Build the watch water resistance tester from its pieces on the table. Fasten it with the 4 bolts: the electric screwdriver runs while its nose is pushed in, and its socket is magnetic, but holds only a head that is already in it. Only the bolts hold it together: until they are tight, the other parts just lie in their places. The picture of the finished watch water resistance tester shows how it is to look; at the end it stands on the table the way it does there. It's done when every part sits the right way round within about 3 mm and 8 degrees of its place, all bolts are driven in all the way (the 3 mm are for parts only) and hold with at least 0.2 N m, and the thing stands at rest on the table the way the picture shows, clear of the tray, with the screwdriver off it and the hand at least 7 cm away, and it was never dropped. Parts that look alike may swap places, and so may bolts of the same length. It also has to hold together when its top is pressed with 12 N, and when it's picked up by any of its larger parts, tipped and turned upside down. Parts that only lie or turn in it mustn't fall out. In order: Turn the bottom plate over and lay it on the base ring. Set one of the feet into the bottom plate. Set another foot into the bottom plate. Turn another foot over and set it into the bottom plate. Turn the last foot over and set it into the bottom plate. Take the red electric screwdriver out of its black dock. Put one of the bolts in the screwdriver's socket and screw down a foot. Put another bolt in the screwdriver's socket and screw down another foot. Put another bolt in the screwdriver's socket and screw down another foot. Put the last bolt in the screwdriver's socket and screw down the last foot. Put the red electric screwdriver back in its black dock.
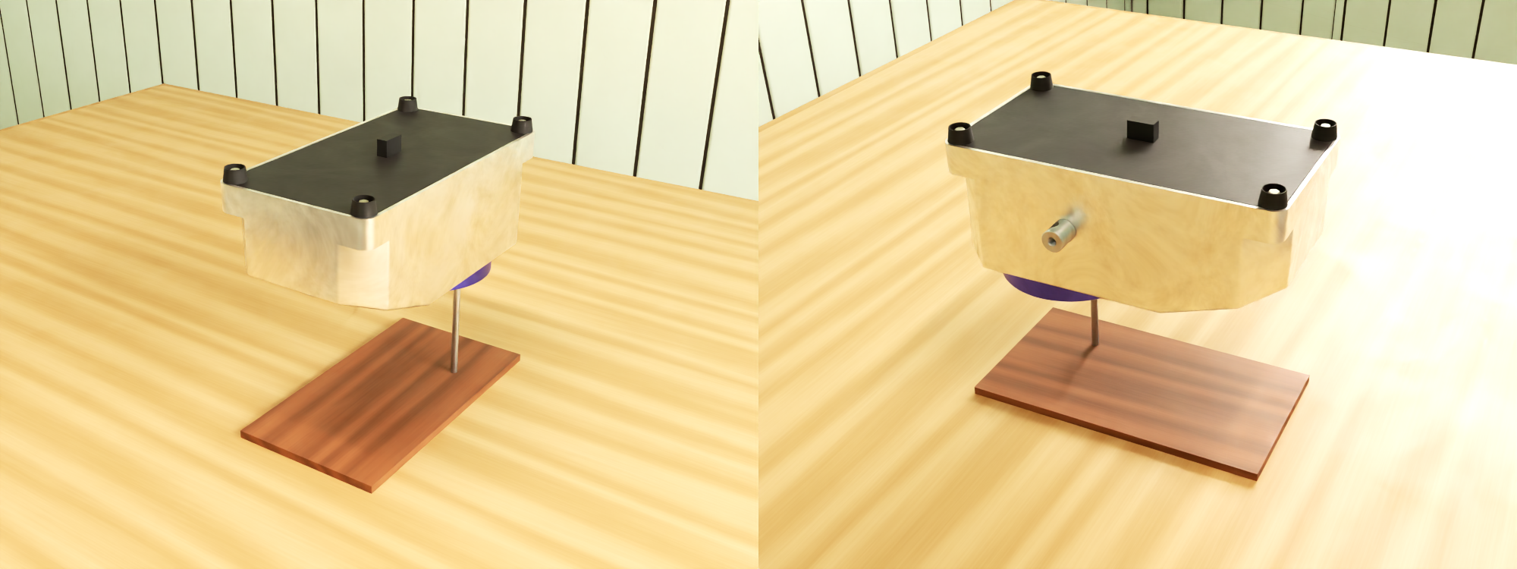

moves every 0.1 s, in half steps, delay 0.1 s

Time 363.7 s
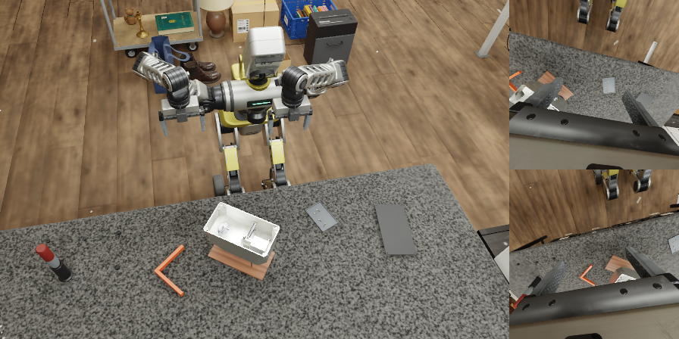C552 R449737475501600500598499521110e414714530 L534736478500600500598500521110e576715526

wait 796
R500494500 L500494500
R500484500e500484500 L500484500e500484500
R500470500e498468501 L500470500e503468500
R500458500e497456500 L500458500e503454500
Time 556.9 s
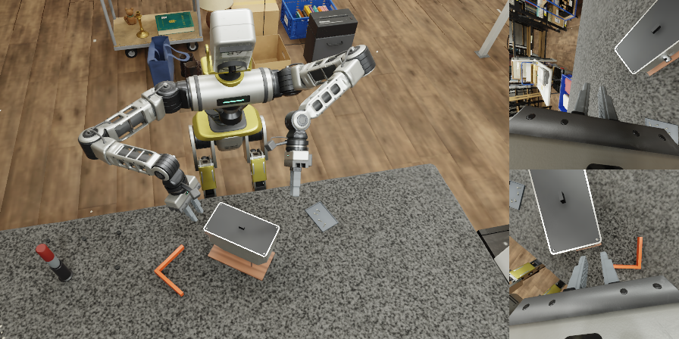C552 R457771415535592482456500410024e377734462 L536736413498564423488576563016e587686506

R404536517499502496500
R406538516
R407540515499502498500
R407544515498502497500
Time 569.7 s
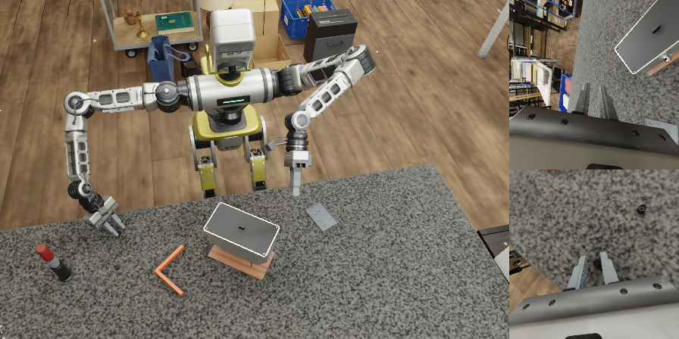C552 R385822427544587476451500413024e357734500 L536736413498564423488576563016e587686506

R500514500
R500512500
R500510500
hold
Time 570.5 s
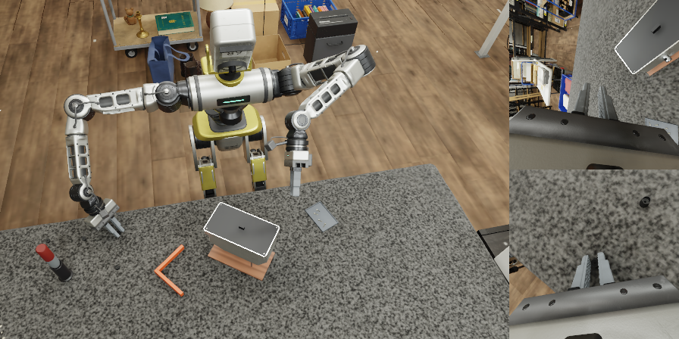C552 R384825427543587476451500413015e358734499 L536736413498564423488576563016e587686506

R500500500500500500495
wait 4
Re501494494
hold
hold
hold
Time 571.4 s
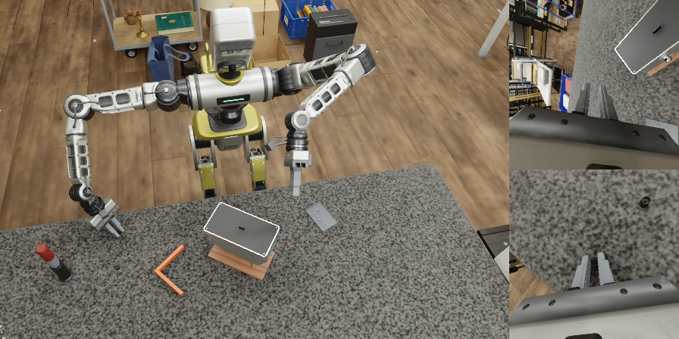C552 R384825427543587476451500413015e358734498 L536736413498564423488576563016e587685506

hold
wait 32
R501498502
R503478500
R510454500
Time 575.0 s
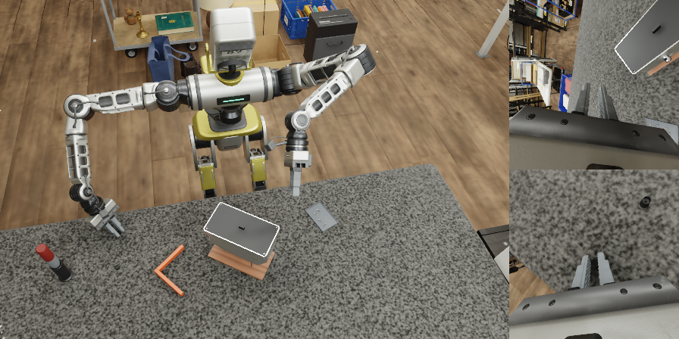C552 R385824427543587476451500413015e358733499 L536736413498564423488576563016e587685506

R533436501500496500500
R560432501500494500500
R579434500502492499500
R587440501502492499500
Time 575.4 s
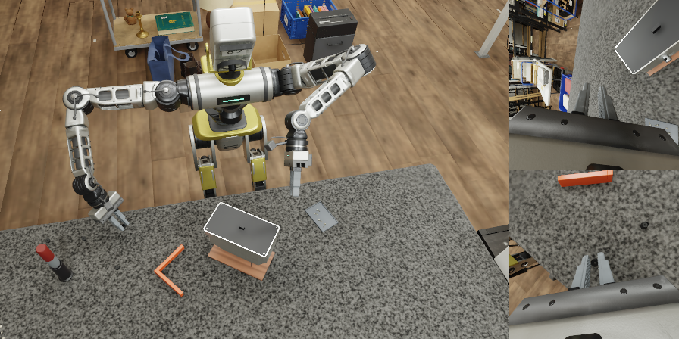C552 R396810427544587478455500411015e357730503 L536736413498564423488576563016e587685506

R590444502500492500500
R591446504499490498500
R591448504500490497500
R593450502502490499500
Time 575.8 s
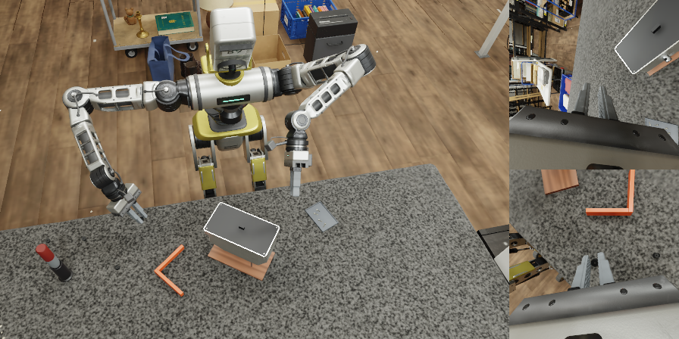C552 R415798428546587481461500408015e357731500 L536736413498564423488576563016e587685506

R593450502500492500500
R593448502500492500500
R594450504499490498500
R594452501499490498500
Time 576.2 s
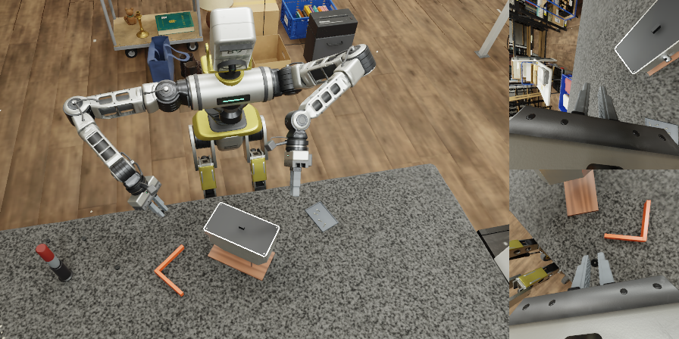C552 R435787429547587484467500406015e360734490 L536736413498564423488576563016e587685506

R594454501500490500500e531512426
R596454503502490499500
R596454503502492499500
R597456502499492498500
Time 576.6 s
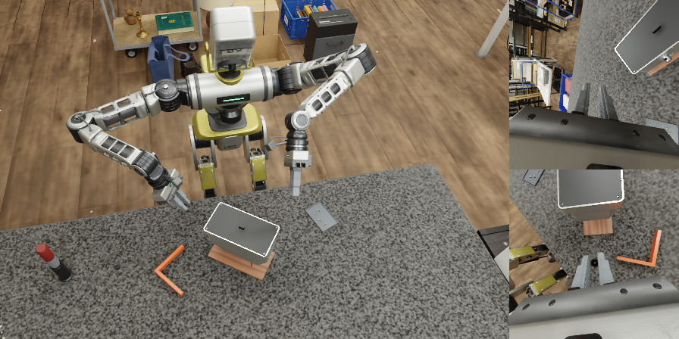C552 R456777429548587488474501404015e368737474 L536736413498564423488576563016e587685505

R597458502499490498500e561496420
R596464503500492500500
R587478501500494500500
R574496501499496498500
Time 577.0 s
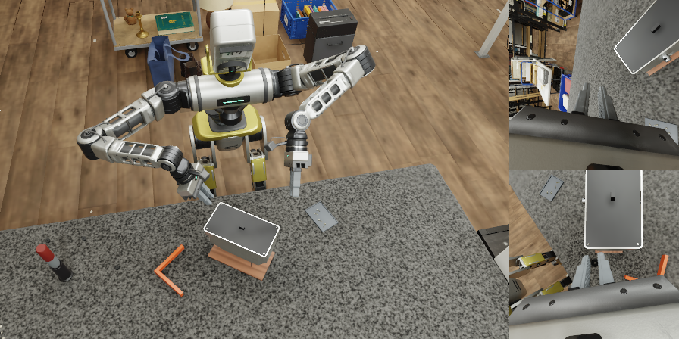C552 R476770430549587490479500402015e382736457 L536736413498564423488576563016e586686506

R543518501
R516528498
R502522499
hold
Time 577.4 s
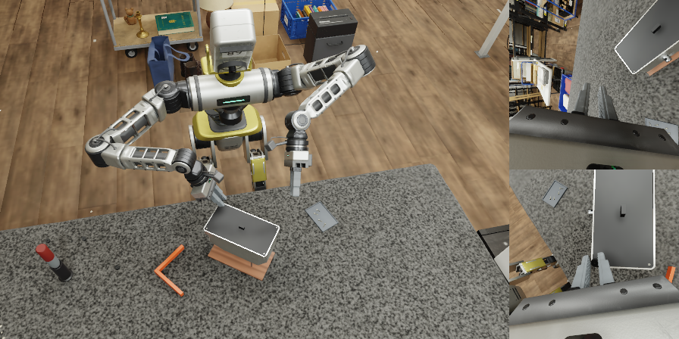C552 R482774430550586490480501402015e386738454 L536736413498564423488576563016e586686506

hold
R500500500
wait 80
R500502500
R500508500
R501512502
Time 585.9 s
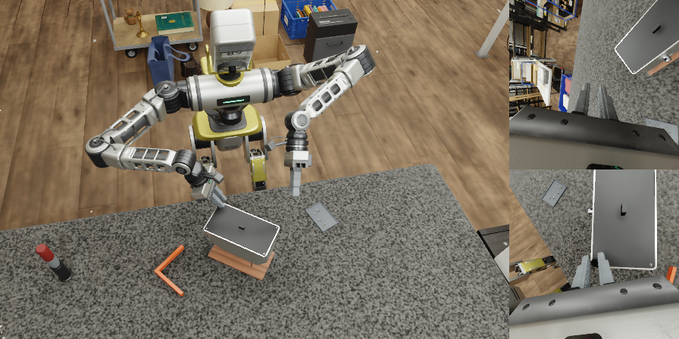C552 R482775430550586490480500402015e386739454 L536736413498564423488576563016e586686506

R501510502
R500506500
R500504500
R500502500500500500515
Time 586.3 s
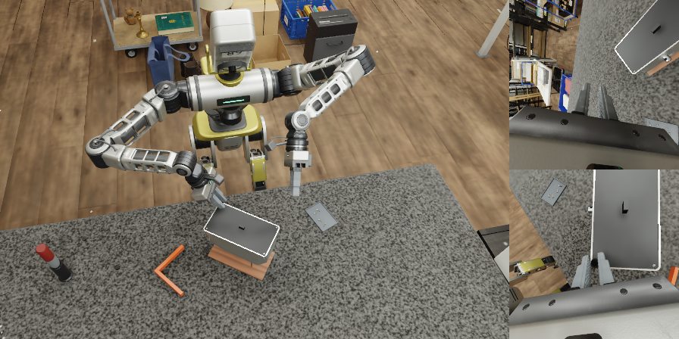C552 R482776430550586490480500402015e386739454 L536736413498564423488576563016e586686506

R500502500500500500508
hold
R500502500
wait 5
Re507532500
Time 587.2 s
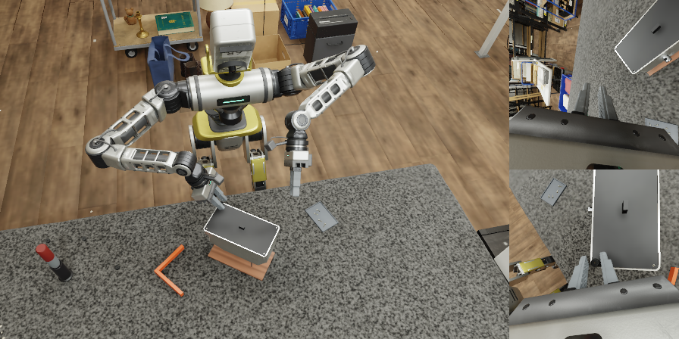C552 R482776430550586490480500402023e386739454 L536736413498564423488576563016e587686506

hold
hold
hold
hold
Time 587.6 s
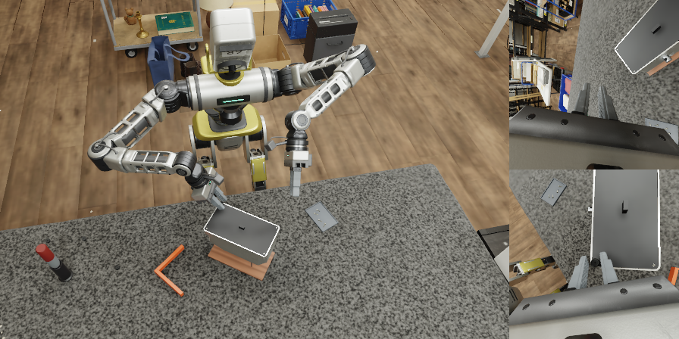C552 R482776430550586490480500402023e387743454 L536736413498564423488576563016e587686506

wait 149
R500496500
R496474498
R483458493
R450466479500504500500
R421488468501508502500
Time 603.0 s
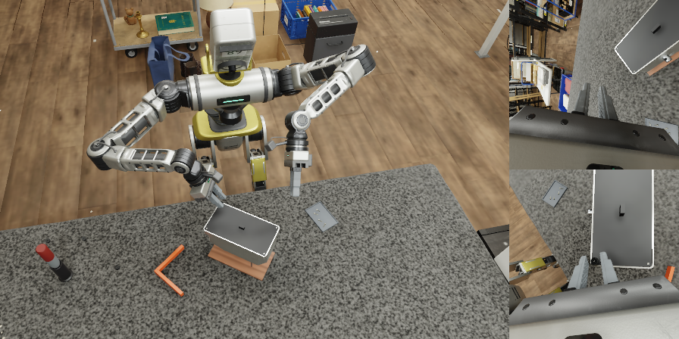C552 R479770429550586490480500402023e384741456 L536736413498564423488576563016e587686506

R408508460500510500500
R406524459500510500500
R408534460500510500500
R407538463500512500500
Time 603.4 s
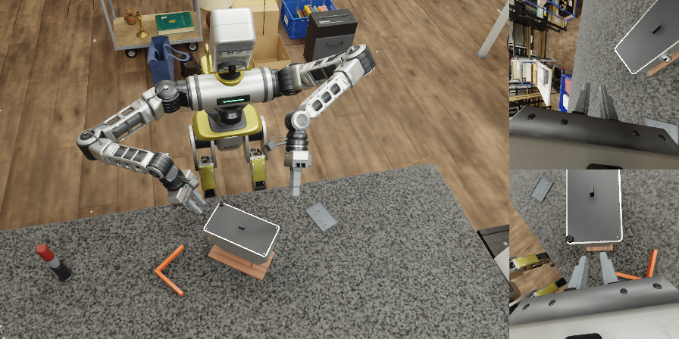C552 R460773420549586487473500404023e373741468 L536736413498564423488576563016e587686506

R410542464500512500500
R412544462500512500500
R412546462501512502500
R410546464501512502500
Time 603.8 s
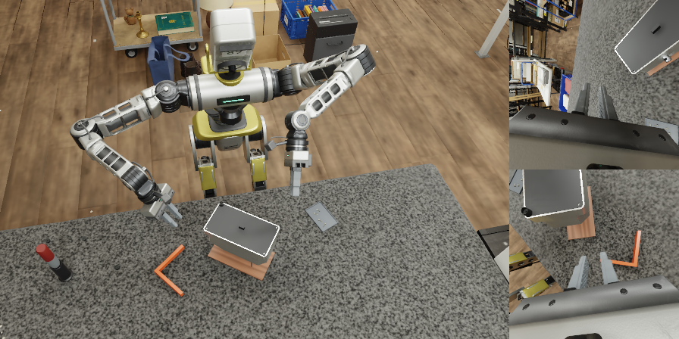C552 R440782412548586482464501407023e366740477 L536736413498564423488576563016e587686506

R413548464500512500500
R413550464498512501500
R416552465498512501500
R414554466500512500500
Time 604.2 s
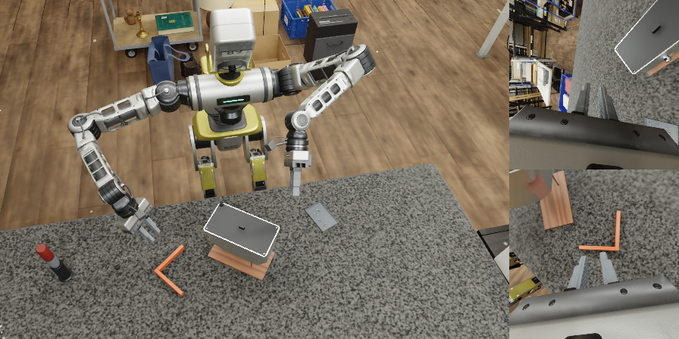C552 R421793404546586478457500410023e364741481 L536736413498564423488576563016e587686506

R414554466500512500500
R417556466500512500500
R421560465500512500500
R425562468500510503500
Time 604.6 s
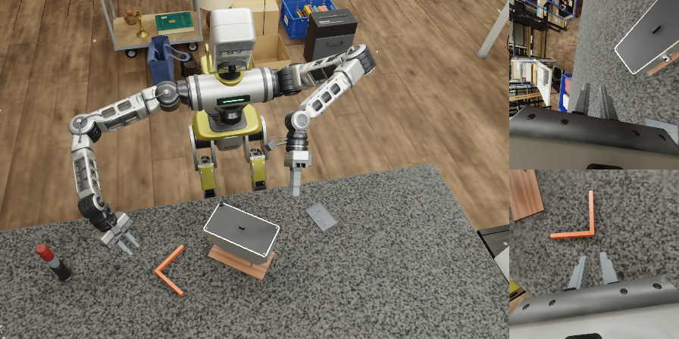C552 R403805397544586475449501414023e365744480 L536736413498564423488576563016e587686506

R437560474500508503500
R454556481e513518481
R477550492500502500500
R492536496
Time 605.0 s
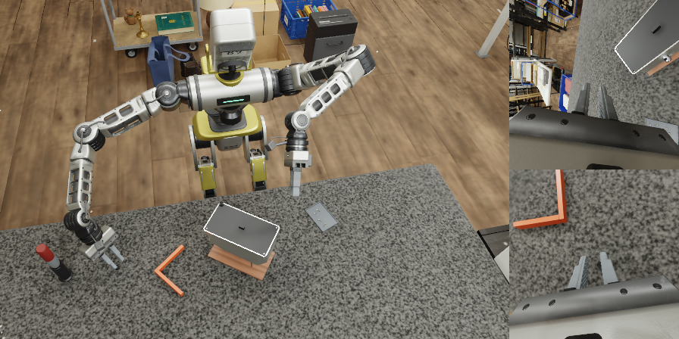C552 R391817392542586473445501417023e368749476 L536737413498564423488576564016e586687506

R498520501
R500506500
hold
hold
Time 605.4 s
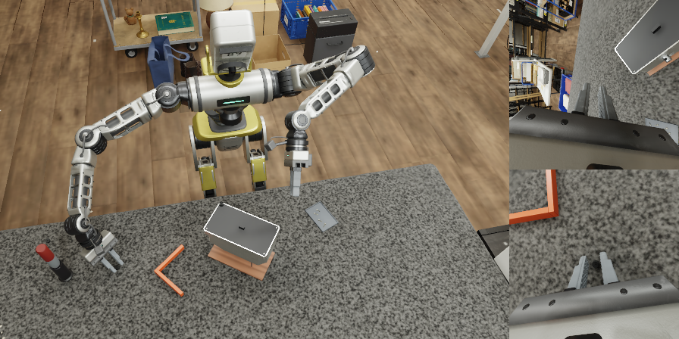C552 R391821392542586473445501417023e369749475 L536736413498564423488576563016e586687506

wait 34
R500502500
R498508504
R496516505500498503500
R496516505
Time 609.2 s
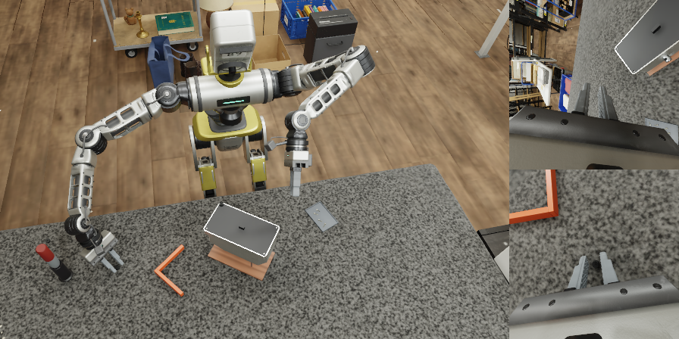C552 R391822392542587473445501417023e368750475 L536736413498564423488576563016e586687506

R498514501
R500510500
R500508500
R500506500
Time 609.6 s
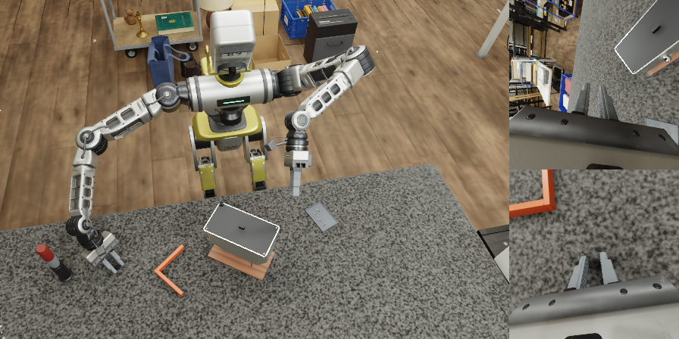C552 R390825393541587473445500416023e369751475 L536736413498564423488576563016e586687506

R500502500500500500489
hold
hold
hold
